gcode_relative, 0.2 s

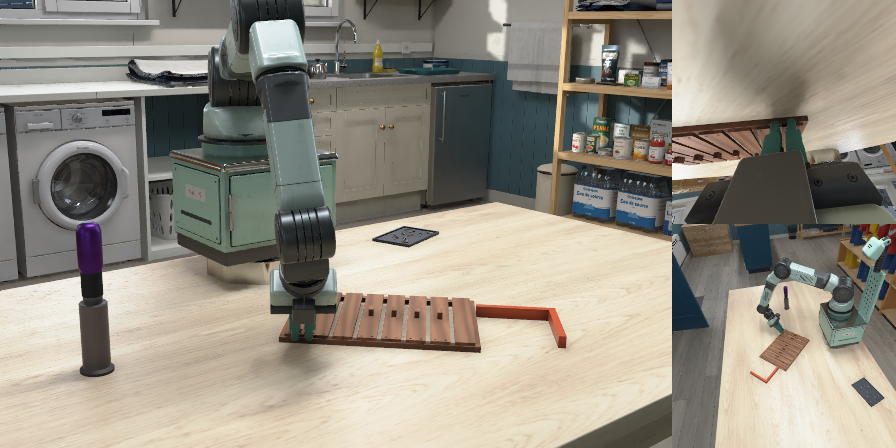R 373 -152 786, -48 32 -82, -56 -83 0, 10. Camera 1345 -839 1243, -77 59 -24, 61 79 1

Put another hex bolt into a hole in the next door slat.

G91 G1 X0.8 Y-0.6 Z4.0
